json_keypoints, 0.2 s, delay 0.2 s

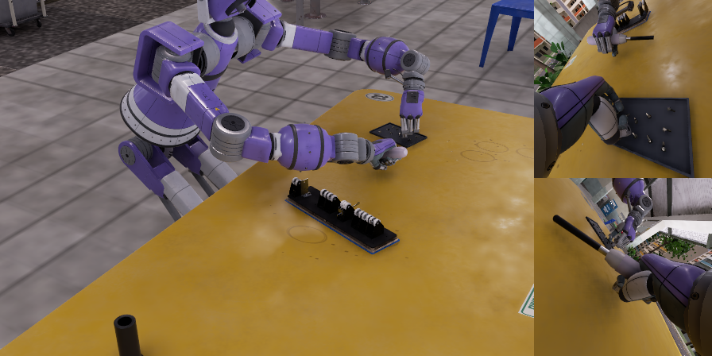R 640 41 16, 38 38 -84, 0 91 41, 0, tips 35 64 102, 20 38 67, 5 37 67, -10 35 60. L 580 272 11, 1 0 -100, -36 93 0, 3, tips 18 -34 107, 18 -60 108, 6 -43 74, -10 -40 66. Base. Camera 1275 -1522 905, -49 73 -48, 84 54 -3
{"right": {"points": [593.9, -4.7, 117.0, 640.1, 31.8, 12.0, 640.1, 50.1, 20.2], "thumb": [34.8, 64.0, 102.2], "index": [20.0, 38.2, 67.3], "middle": [5.3, 37.3, 66.9], "ring": [-10.1, 35.3, 60.4]}, "left": {"points": [579.4, 272.1, 131.1, 576.0, 283.0, 11.1, 584.3, 261.5, 11.2], "thumb": [17.9, -33.8, 106.8], "index": [18.4, -60.2, 108.0], "middle": [6.3, -43.4, 74.3], "ring": [-9.8, -40.3, 65.7]}, "base": [0.0, 0.0, 0.000]}

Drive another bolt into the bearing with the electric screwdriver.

{"right": {"points": [594.1, -4.6, 117.9, 639.9, 31.7, 12.6, 640.0, 49.9, 20.9], "thumb": [34.3, 65.2, 101.4], "index": [21.0, 46.2, 56.4], "middle": [5.1, 46.4, 58.9], "ring": [-11.3, 44.3, 53.5]}, "left": {"points": [574.2, 270.2, 118.4, 570.9, 281.2, -1.6, 578.9, 259.4, -1.6], "thumb": [17.9, -33.6, 106.8], "index": [18.3, -60.3, 107.9], "middle": [6.3, -43.5, 74.3], "ring": [-9.9, -40.3, 65.8]}, "base": [0.0, 0.1, 0.000]}
